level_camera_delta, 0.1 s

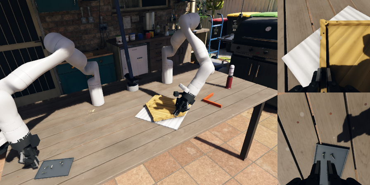R -490 552 493, 5 100 1, -25 0 97, 13. L 195 593 852, -56 82 -14, -23 0 97, 9. Camera 641, -3 46 89, 100 7 0

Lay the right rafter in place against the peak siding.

R500500500 L500501500500500500514
